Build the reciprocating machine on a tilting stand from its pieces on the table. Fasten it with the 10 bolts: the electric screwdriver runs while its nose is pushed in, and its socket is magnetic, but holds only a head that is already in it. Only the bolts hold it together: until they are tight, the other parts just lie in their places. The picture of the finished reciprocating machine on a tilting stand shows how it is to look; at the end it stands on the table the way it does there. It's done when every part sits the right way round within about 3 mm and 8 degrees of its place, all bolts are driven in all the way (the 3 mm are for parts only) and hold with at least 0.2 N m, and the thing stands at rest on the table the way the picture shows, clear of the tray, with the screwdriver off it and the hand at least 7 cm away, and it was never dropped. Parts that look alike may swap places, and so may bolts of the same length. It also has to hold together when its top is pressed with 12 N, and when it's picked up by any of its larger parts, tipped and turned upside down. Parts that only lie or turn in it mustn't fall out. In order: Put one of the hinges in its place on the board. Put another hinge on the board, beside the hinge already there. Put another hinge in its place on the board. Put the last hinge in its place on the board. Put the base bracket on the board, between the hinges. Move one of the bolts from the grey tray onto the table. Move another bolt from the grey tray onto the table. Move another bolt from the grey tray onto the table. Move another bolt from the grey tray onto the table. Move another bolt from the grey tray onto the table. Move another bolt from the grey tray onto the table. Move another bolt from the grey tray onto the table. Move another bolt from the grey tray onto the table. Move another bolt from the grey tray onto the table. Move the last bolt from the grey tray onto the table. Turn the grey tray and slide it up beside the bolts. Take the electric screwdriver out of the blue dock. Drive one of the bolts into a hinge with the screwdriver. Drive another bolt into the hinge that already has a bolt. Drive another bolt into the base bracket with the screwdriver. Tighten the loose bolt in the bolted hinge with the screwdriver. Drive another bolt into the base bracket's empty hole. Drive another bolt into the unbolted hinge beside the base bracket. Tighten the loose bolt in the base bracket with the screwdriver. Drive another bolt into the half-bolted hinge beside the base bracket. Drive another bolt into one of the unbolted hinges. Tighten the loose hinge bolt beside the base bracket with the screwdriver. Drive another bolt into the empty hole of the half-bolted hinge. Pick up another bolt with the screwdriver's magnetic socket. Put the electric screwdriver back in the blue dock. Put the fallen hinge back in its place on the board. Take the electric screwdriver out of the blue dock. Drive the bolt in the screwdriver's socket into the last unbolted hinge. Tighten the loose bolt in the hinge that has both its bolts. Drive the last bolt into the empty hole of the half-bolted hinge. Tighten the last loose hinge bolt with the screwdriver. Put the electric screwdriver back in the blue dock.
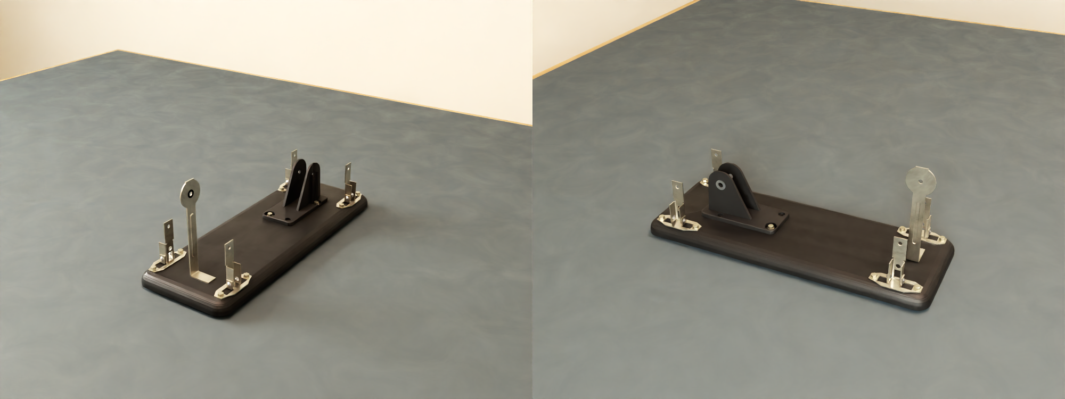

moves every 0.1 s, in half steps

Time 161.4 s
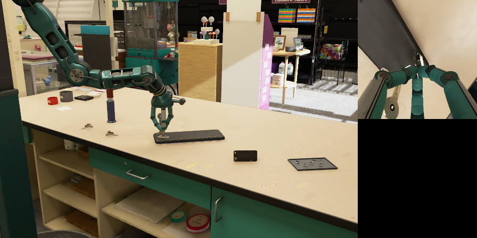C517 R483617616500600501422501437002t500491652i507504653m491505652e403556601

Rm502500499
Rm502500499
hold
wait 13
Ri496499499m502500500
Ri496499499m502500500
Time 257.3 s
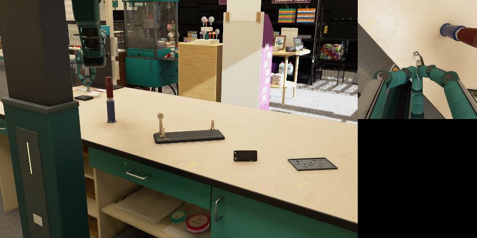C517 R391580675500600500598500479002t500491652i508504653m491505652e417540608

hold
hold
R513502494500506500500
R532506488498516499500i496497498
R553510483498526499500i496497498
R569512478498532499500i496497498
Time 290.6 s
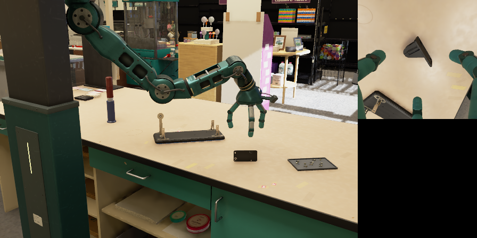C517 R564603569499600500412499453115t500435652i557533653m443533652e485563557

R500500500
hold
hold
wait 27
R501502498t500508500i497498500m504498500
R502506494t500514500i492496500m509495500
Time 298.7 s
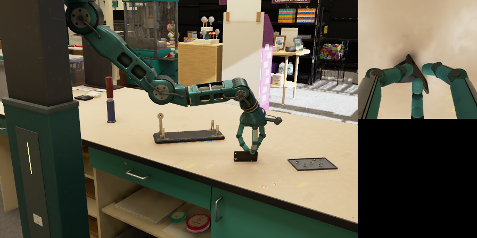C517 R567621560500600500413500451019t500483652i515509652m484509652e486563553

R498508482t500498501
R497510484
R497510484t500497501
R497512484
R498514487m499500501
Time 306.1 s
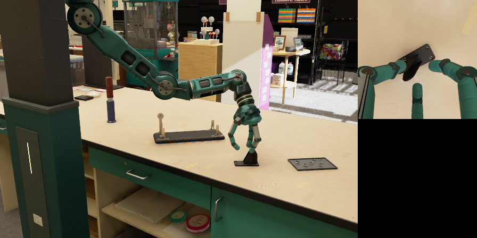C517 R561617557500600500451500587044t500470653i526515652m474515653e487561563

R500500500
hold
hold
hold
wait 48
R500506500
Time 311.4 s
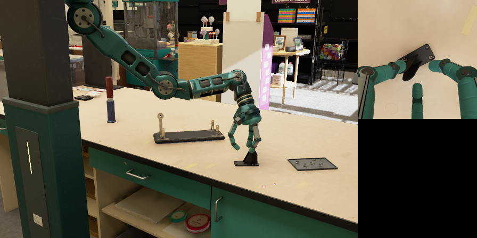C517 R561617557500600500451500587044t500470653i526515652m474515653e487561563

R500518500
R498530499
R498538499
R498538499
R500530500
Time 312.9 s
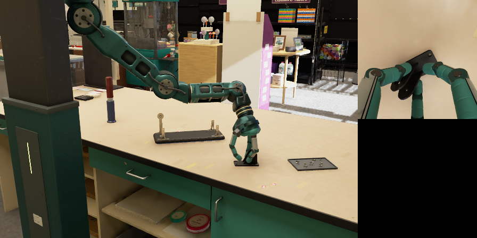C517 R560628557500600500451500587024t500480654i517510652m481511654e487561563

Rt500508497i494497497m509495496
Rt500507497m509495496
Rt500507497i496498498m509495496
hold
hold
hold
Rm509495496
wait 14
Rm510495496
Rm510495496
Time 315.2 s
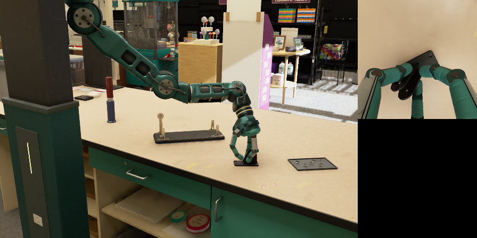C517 R560628557500600500451500587019t500481653i511506649m481511653e487561563

R500484500m510495496
R501460498m510495496
R500432500m510495496
R499408504m510495496
R488412528m510495496
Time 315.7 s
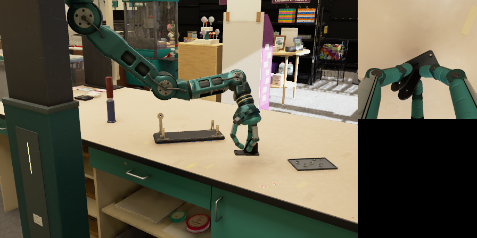C517 R560617557500600500451500587019t500481653i511506649m481511653e487561563

R472436560500496500500m510495496
R459466587499494502500m510495496
R454486600499494502500m510496496
R453498602499494502500m510496496
R456502601502494501500m510496496
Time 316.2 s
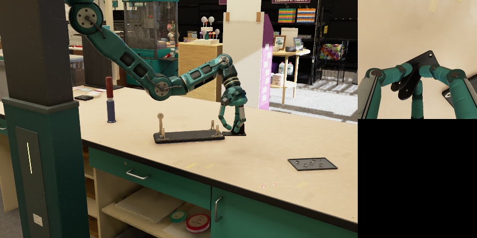C517 R550605579500600500447500585019t500481653i511506649m481511653e481565574

R456500601502494501500m510496496
R455502598499494502500m510496496
R455502598499494502500m510496496
R456500601502494501500m510496496
R456500601502494501500m510496496
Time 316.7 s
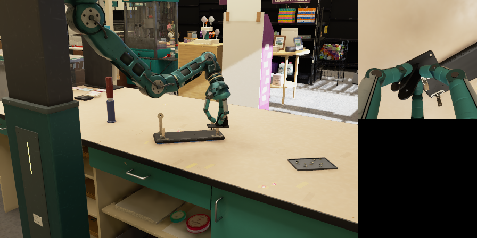C517 R538605606500600500442500582019t500481653i511506649m481511653e474565586

R455500598500494500500m510496496
R455506597500494500500m510496495
R455514597502494501500m510496495
R468538573m510496496
R482566538500498500500m510496496
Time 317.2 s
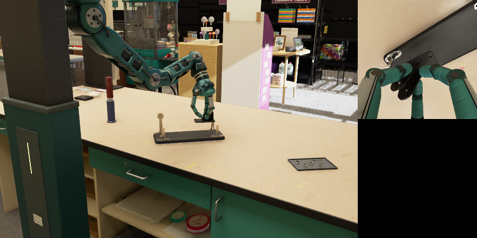C517 R526609631500600500438500579019t500481653i511506649m482511653e469561599

R494572511m510496496
R500558500m510496496
R501534498502500501500m510496496
R500514500m510496496
Rm510496496
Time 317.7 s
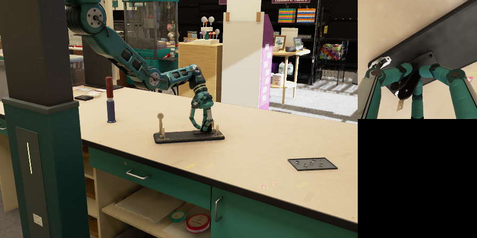C517 R526622632499600500438500579019t500481653i511506649m481511653e469561599

Rm510496496
Rm510496496
Rm510496496
Rm510496496
Rm510496496
Rm510496496
Rm510496496
Rm510496496
Rm510496496
Rm510496496
Rm510496496
Rm510496496
Rm510496496
Rm510496496
Rm510496496
Rm510496496
Rm510496496
Rm510496496
Rm510496496
Rm510496496
Rm510497496
Rm510497496
Rm510497496
Rm510497496
Rm510497496
Rm510497496
Rm510497496
Rm510497496
Rm510497496
Rm510497496
Rm510497496
Rm510497496
Rm510497496
R500500500500496500500m510497496
Rm510497496
R498502499m510497496
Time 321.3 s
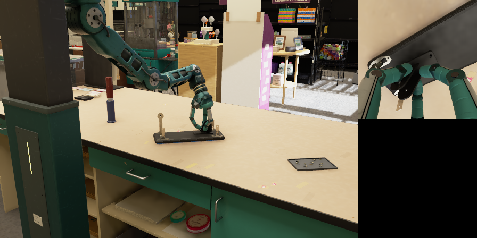C517 R526622632499600500437500577019t500481653i511506649m481511653e469561599

R498504499m510497496
R500506500m510497496
R500506500m510497496
R500504500m510497496
R500504500m510497496
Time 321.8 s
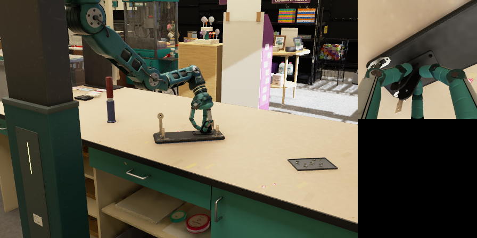C517 R525623632500600500437500577019t500481653i511506649m482511652e469561599

Rm510497496
R500504500500498500500m510497497
R499504502m510497497
R499504502500498500500m510497497
R500502500500498500500m510497496
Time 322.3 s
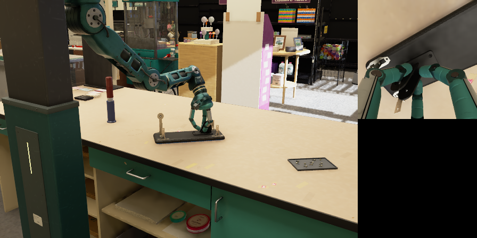C517 R525623632500600500436500577019t500481653i511506649m482511653e468561599

Rm510497496
Rm510497496
R501502498m510497496
R501502498499502502500m510497496
R502502501499504502500m510497496
R502502501500504500500m510497496
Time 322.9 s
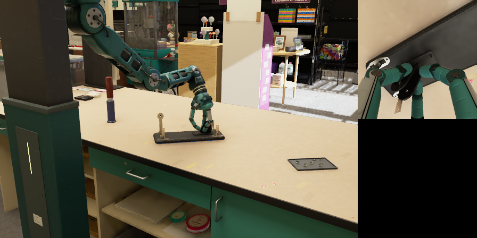C517 R525623632499600500436499577019t500481653i511506649m482511653e469561599

R502502501m510497496
R501502503500502500500m510497496
Rm510497496
R499502502m510497496
R497502501500498500500m510497496
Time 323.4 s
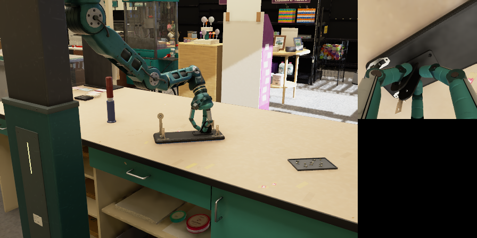C517 R525623632499600500438500578019t500481653i511506649m482510653e469561599

R498502499500496500500m510497496
R499502497500496500500m510497496
R501502498m510497496
R503502499500498500500m510497496
Rm510497496
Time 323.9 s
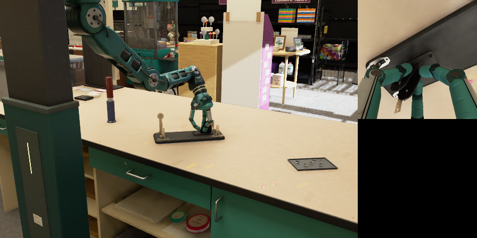C517 R525623632500600500436500576019t500481653i511506649m482511653e468562599

R504502501m510497496
Rm510497496
R501500503500502500500m510497496
Rm510497496
R500502500500502500500m510497496
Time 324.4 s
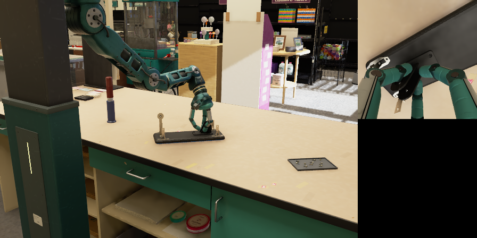C517 R525623632500600500436500577019t500481653i511506649m482511653e468561599

Rm510497496
Rm510497496
Rm510497496
Rm510497496
Rm510498496
Rm510498496
Rm510498496
Rm509498497
Rt500503499m504499499
Rt500499500m499500500
Ri501501500
Rt500498500i502501500m499501500
Rt500498500i503502500m498501500
Rt500496500i504502501m497502500
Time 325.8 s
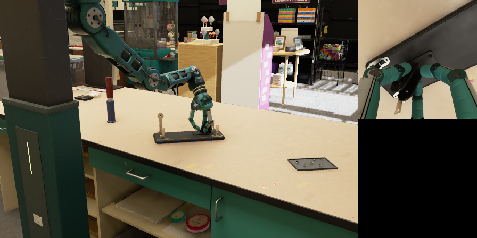C517 R525624632500600500436500577023t500478653i512507649m480512653e468561599

Rt500490499i511506502m492505499
Rt500492500i511506503m494503500
Rt500495500i510506502m497502500
Rt500499500
R500482500
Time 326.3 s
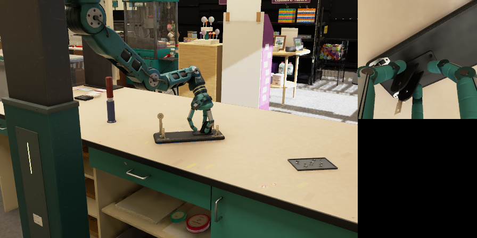C517 R525624632500600500436500577043t500470653i525514652m474515653e468561599

R500458500
R500446500
R498448499
R498464499
R500484500
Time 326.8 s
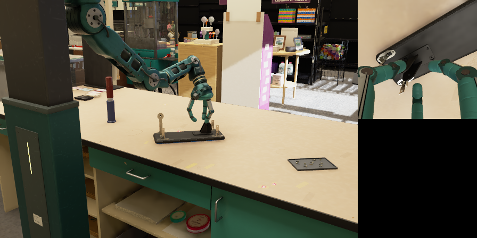C517 R525613632500600500436500577044t500470653i526515652m474515653e468561599

hold
hold
hold
hold
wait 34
R498492499
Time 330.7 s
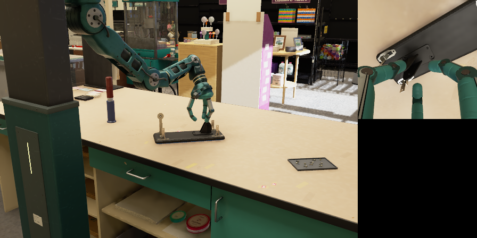C517 R525612632500600500436500577044t500470653i526515652m474515653e468561599

R496476499
R490466492501498498500t500496500i504502501m496502500
R475474481502498494500t500490500i509505501m492505500
R459490471503496492500t500485500i513508501m487507500
R454500467503494492500t500483500i516509500m485509500
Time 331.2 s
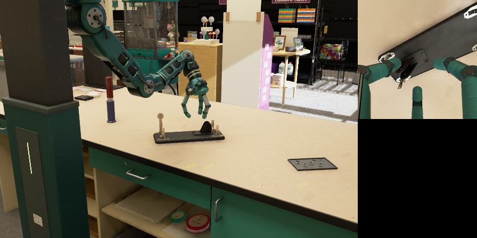C517 R520606628503600502435501576060t500461653i533519653m467519653e464567595

R456506468503494492500t500482500i516509500m484509500
R456508468503496492500t500482500i517510500m483510500
R456506468503496492500t500487500
R460504469503496492500
R468504476502496494500i503502499
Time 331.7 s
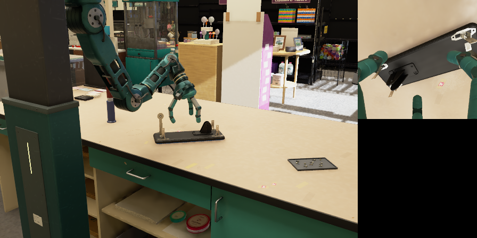C517 R508607619512599505432504573108t500437653i554531653m446531653e451578585

R483504488
R495502496
hold
hold
hold
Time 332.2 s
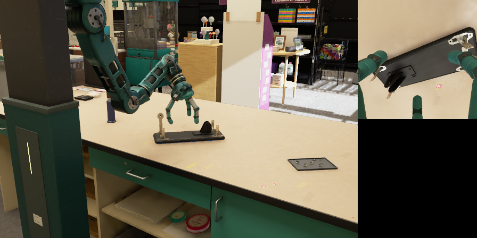C517 R507608618512599505431504572110t500437653i555532652m446531653e449580583

hold
hold
hold
B497500500
B487500500
B475500500
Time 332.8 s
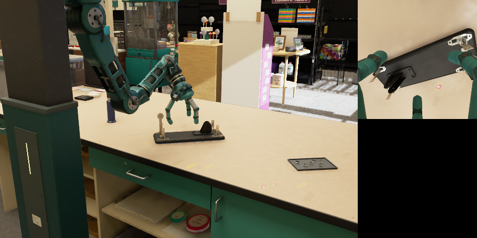C517 R507608618512599505431504572110t500437653i555532652m446531653e448580581

R496496494501500498500 B472500500
B481500500
B494500498
R511506506 B500500493
R516508502497504501500 B501500486
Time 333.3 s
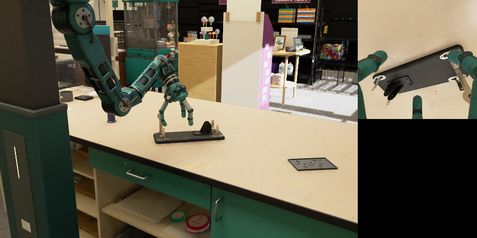C517 R502607609513599506432505573110t500437653i555532652m446531653e444580574

R515502486500506500500 B501500479
R512494472502506501500 B500500472
R512496472500506500500 B500500466
R514500477500506500500 B500500459
R517502483500506500500 B500500454
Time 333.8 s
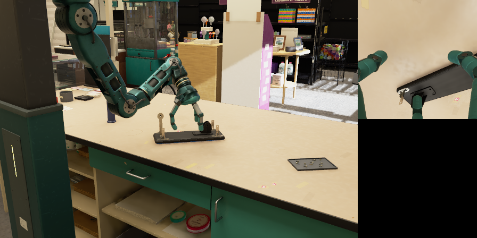C517 R513607593513599503445504583110t500437653i555532652m446531653e450580569

R515502482500506500500 B500500448
R510500478500506500500 B500500443
R506498477500504500500 B500500438
R507498479500504500500 B500500433
R507500481500504500500 B500500429
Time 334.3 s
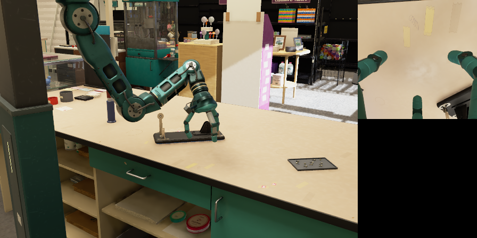C517 R526608562513599500468504595110t500437653i555532652m446531653e459580556

R506502483500504500500 B500500425
R502500484500504500500 B500500422
R501500485500504500500 B500500419
R500500487 B500500417
R500500489498502499500 B500500415
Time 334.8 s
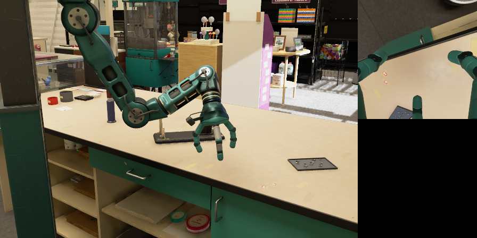C517 R531608522512599496501504600110t500437653i555532652m446531653e464580538

R498500493 B500500414
R498500495500502500500 B500500414
B500500414
R501498498 B500500415
B500500416
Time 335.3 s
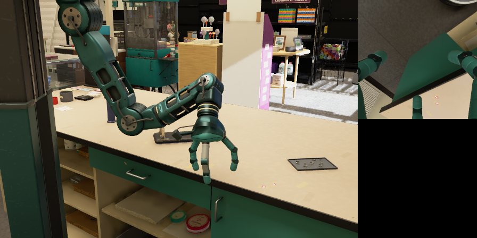C517 R523608486510599492530505595110t500437653i555532652m446531653e464580519

R501500503 B500500417
R502500505 B500500419
R504500508500498500500 B500500423
R505500510 B500500426
R507500511500496500500 B500500430
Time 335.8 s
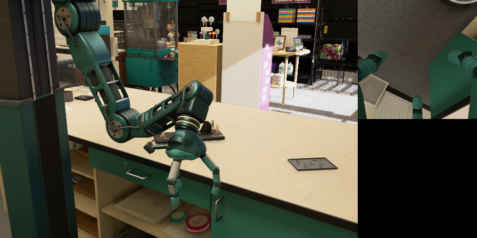C517 R503608452507599489558504581110t500437653i555532652m446531653e459580504

R509500512 B500500434
R511500512500496500500 B500500439
R512500513500496500500 B500500444
R514500514500496500500 B500500450
R514500514500496500500 B500500456
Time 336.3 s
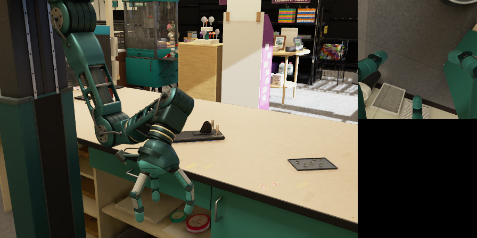C517 R487608435505599488573504569110t500437653i555532652m446531653e453580494

R516498514500494500500 B500500462
R518498515500494500500 B500500468
R520500516500494500500 B500500474
R520500516500494500500 B500500481
R522500516500494500500 B500500488
